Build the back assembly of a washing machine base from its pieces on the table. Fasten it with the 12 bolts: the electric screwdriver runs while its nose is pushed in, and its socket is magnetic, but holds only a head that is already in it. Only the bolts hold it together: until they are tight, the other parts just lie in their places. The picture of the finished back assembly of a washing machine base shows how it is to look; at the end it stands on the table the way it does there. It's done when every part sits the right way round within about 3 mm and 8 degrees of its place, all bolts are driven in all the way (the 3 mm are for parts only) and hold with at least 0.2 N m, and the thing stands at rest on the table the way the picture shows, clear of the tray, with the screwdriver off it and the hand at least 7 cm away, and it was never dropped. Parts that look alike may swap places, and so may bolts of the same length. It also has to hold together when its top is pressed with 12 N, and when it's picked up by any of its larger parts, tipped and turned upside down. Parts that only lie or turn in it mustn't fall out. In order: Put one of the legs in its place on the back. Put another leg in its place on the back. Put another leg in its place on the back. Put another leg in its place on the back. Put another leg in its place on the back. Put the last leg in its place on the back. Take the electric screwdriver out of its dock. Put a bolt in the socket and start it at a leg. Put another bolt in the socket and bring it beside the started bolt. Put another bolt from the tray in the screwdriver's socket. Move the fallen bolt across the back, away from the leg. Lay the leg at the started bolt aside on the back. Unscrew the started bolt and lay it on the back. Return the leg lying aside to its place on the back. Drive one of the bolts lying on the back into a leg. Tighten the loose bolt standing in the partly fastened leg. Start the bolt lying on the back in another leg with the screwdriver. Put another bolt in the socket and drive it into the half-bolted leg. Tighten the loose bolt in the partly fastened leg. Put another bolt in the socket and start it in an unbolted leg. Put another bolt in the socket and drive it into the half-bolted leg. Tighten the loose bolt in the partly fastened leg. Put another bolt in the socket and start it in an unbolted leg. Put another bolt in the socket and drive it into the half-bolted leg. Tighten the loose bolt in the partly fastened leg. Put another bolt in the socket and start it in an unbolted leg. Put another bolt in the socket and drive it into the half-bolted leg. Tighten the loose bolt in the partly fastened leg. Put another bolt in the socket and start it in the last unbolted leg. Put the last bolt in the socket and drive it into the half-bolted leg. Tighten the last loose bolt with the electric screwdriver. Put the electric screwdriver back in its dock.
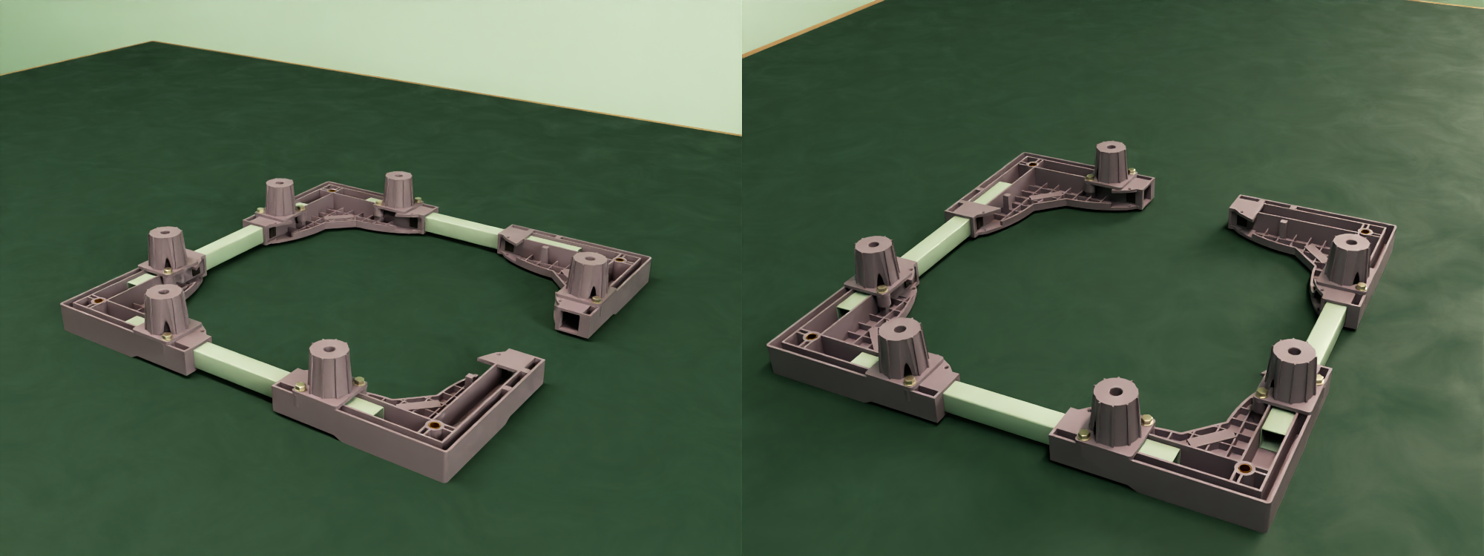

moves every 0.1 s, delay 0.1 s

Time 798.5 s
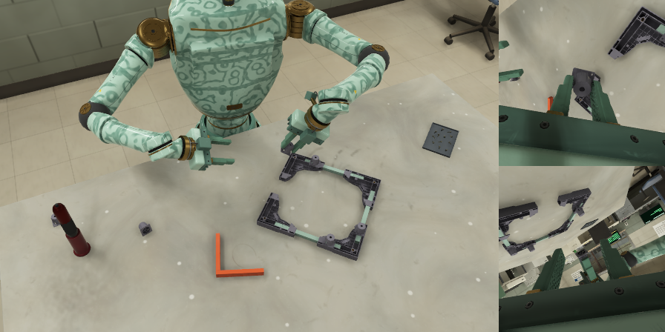C548 R481726469583546531485466593052e378712495 L527724469454588509587547485026e590685525

R448512489505507516500 L550517490483538492500
R448511488505506516504e479478511 L549516490484539492500
R448512488505507516500 L550517489486539491500
R448512488504508515497 L551519488487539491500
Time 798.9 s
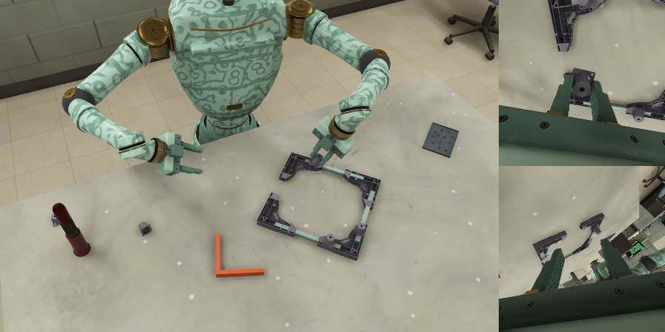C548 R458730463573562527503457590056e368703500 L549731464469595507565527429026e593691528

R446512488504508515500 L551519487488541491500
R447512489504508516500 L550518488490541490500
R447512490503509516500 L549518488492540490500
R447512490502510515500 L548520488493538490500
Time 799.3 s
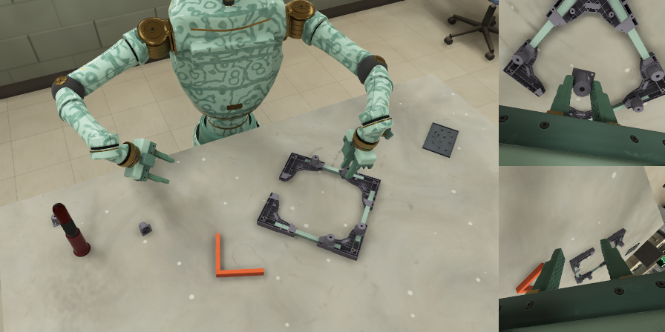C548 R435736458561576523524455586053e361697506 L571739459484599504513507401026e592696528

R448512490502510515500 L540521491495532491500
R448511489502510515505 L531523493496525493500
R446511488501510515500 L519525495497516495500
R445511487500510515497 L508524498498507497500
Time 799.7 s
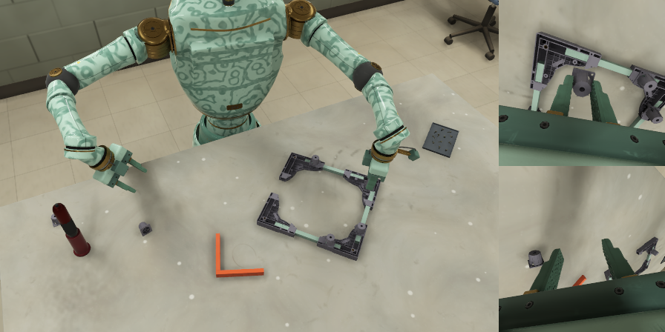C548 R412741453546587517546460579058e357694510 L588748455497600502466501406026e589701527

R446511487500511514500 L502519499
R448510488500512514500 L499513500500501500500
R448510489499512514500 L498506500
R447511488498512514500
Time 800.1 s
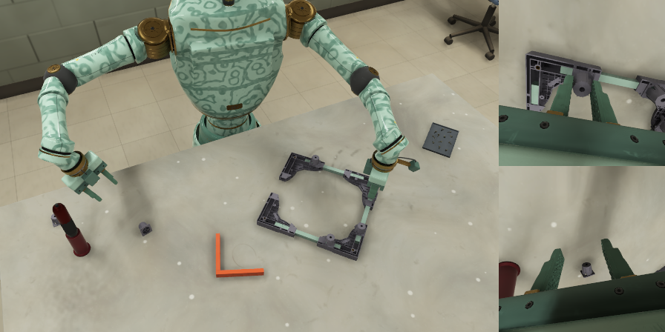C548 R389745448530595511566471569055e356692512 L590757455499600501460501409026e588705527

R447511488498512514500 L500500501
R449510488497511514504
R452509488497511513500
R456507489497510511500
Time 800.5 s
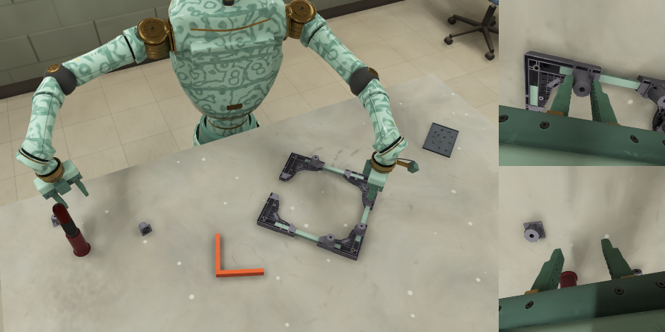C548 R366750442512599505581487557055e356692512 L590757455499600501459501409026e588706527

R466505491497508509500e503498496
R479503494497505506504
R489501497498503503504
R496501500499501502497
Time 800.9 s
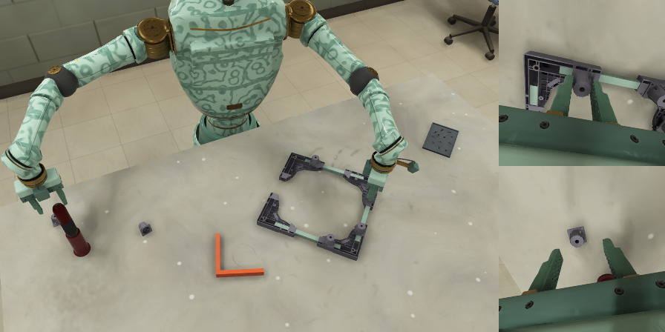C548 R351752438500600501588499547059e357692510 L590757455499600501459501409026e587705527

R499500500500500501500
hold
R501499500
hold
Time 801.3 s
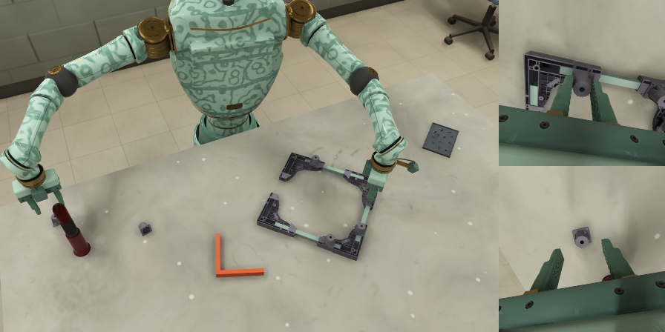C548 R350753438499600501589501546056e357692510 L590757455499600501459501409026e588705527

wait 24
L500500501
L500502501500499500500
L500504501
L500505501
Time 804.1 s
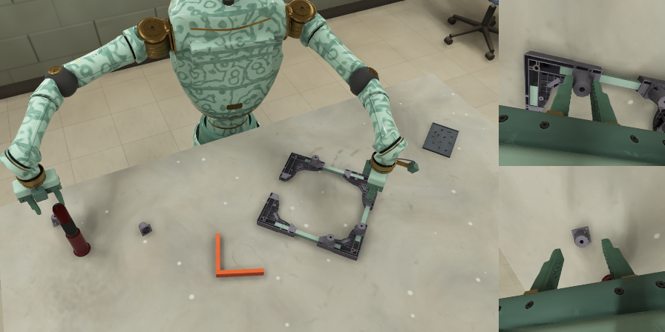C548 R350752438499600500589501546056e357692510 L590758455499600501460501408026e588706527

L500504501500500501500
L499504501
L499504502
L500504502
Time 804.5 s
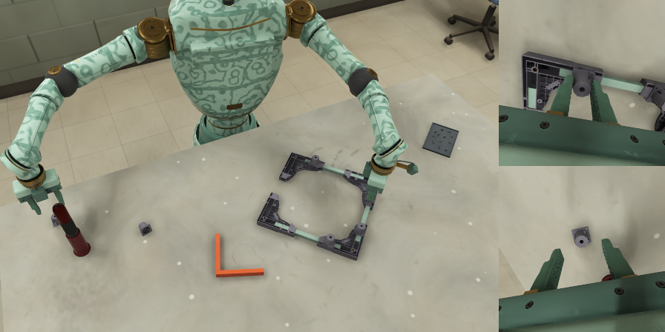C548 R350752438499600500589501546056e357692510 L590760455498600501460500408026e587707527

L500504501
L500499500
hold
hold
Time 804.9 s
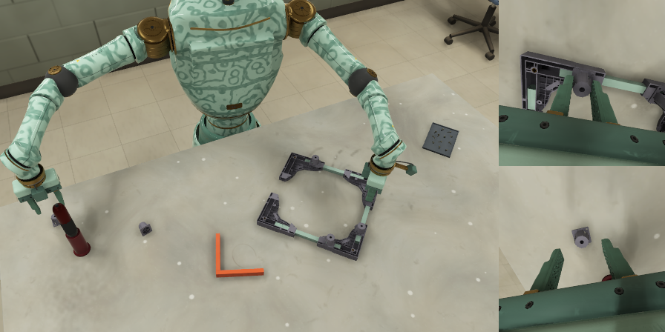C548 R350752438499600500589501546056e357692510 L590761455499600501460500408026e587707527

L500499501
hold
L500500501
hold
hold
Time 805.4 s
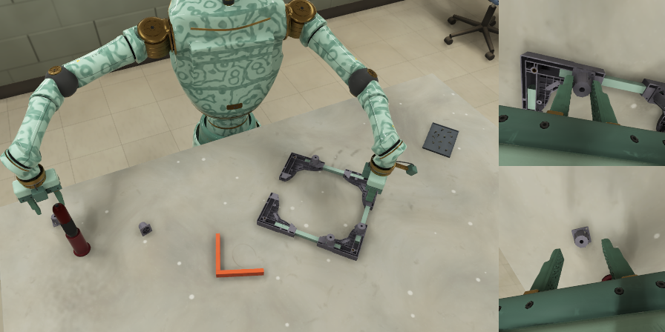C548 R350753438499600500589501546056e357692510 L590761455499600501460500408026e587707528

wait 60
R500500500500500500503
R500503500 L501499500
R500508499500500500492
R500513498
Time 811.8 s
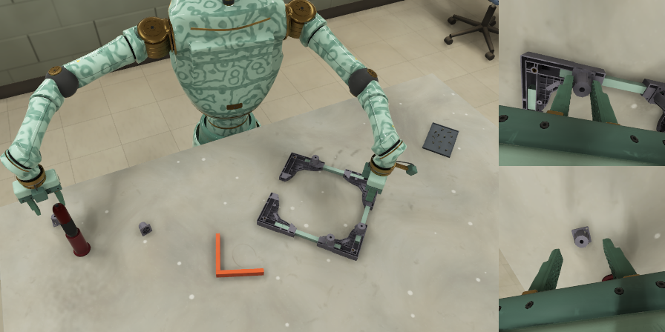C548 R350753438499600501589501546059e357693510 L590761455499600501460500408026e587707527

R500515498500500500493 L500499500500499500518
R500515498
R500515499 L500499501500500500500
R501514500
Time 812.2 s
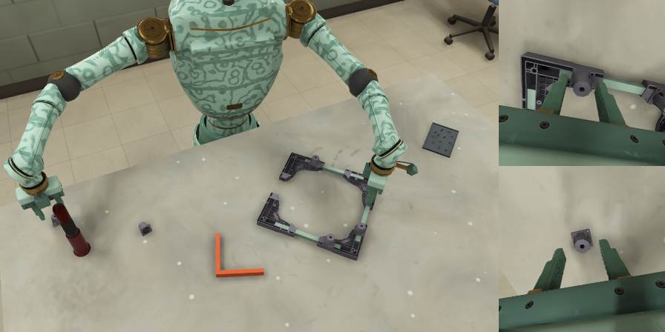C548 R350760437499600501589501546049e359695508 L590761455498600501461501408044e587707527

R501512501 L500498501
R500509501 L500495500
R500506501 L500490500
R500503501 L500484501
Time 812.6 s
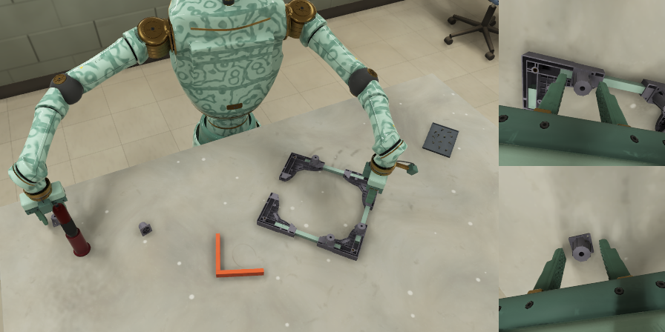C548 R351765437499600501589501546049e360697507 L590760455499600501461501408044e587707527

R500500501500500500460 L499480504500502500500
R500499501500500500460 L496478511500505500500
R500499501499500500472 L493478518500508500500
L489480526500512500500
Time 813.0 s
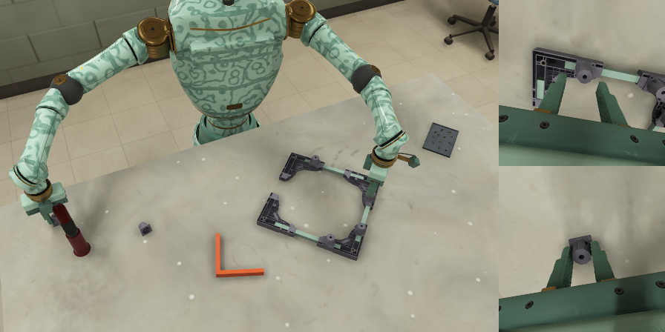C548 R351766437499600501589501546026e360698507 L589752457499600501458500409044e591704529

L486483534500516500500
L485485540501518500500
L484486542501519501500
L482486542501520501500
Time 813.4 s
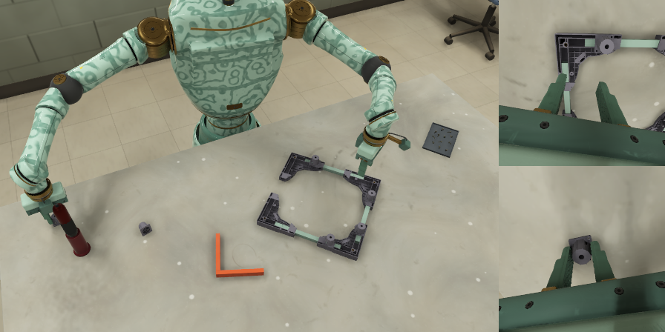C548 R351766437499600500589501546026e360698508 L584744471500600500439500421044e600703540

L481486542501520500500
L481486541501520500500
L482487540501519501500
L484488536501517501500
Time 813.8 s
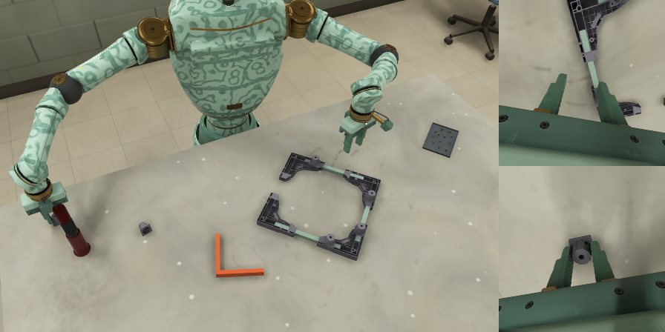C548 R351766437499600500589501546026e360698508 L576738489501600500418500443044e608700552

L487491530501514500500
L492494521501510500500
L495497512501506501500
L498498506
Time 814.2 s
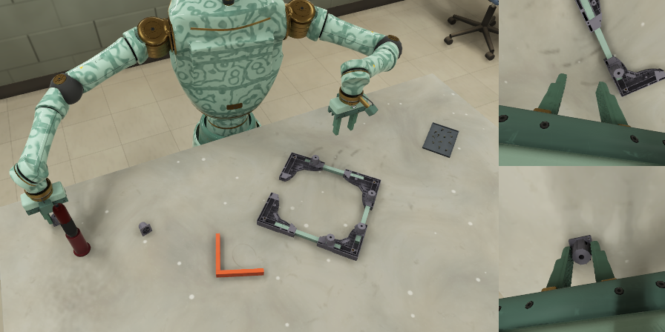C548 R351766437499600500589501546026e360698508 L571734502501600499408501461044e611697559

hold
hold
hold
hold
hold
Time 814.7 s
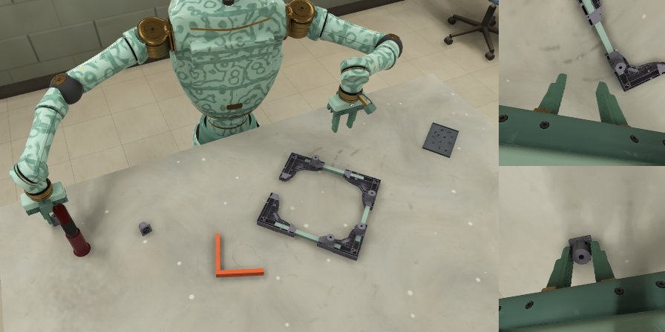C548 R351766437499600500589501546026e360698508 L570734503500600500407500463044e612697560

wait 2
R500497500
R500492501
R500485501
R501479500500499500500
R508478501501495500500
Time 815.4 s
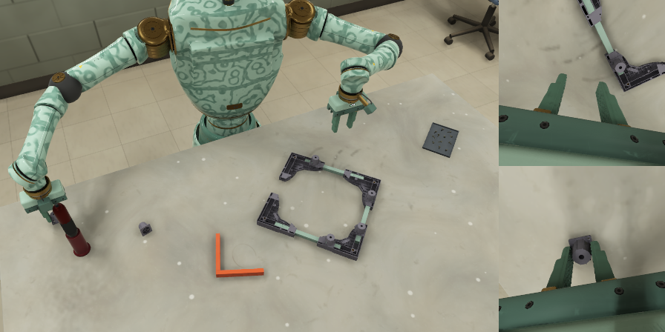C548 R351763437499600500589501546026e359696509 L570734503500600500407500463044e612697560

R517480502501489500500
R528484503500481500500
R539489503500474499500
R545494504501470500500
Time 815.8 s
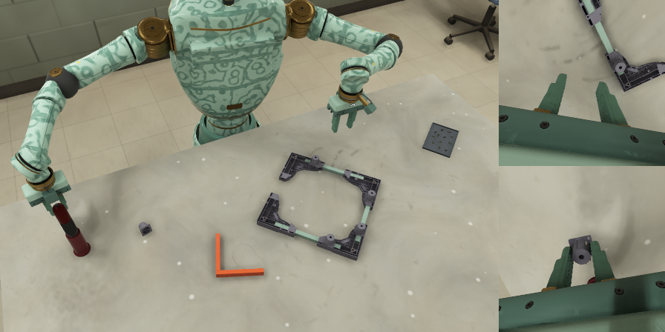C548 R358754438498600500580501560026e357693510 L570734503500600500407500463044e612697560

R548497505501468500500
R550498506500466499500
R552498506500466499500
R551498505501467500500
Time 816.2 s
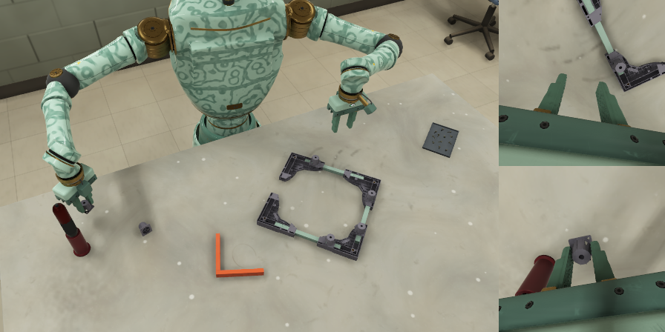C548 R379752440499600499542501591026e358694509 L570734503500600500407500463044e612697560

R551498504501466500500e513503485
R551498504500466499500
R552497506500467499500
R551497507500467500500
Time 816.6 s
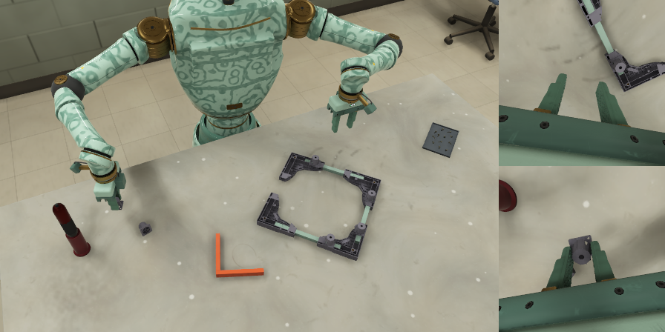C548 R401752442499600499492501600026e363696503 L570734503500600500407500463044e612697560

R550497507500467500500
R551497507500467499500
R551497506500466499500
R550497505500466500500
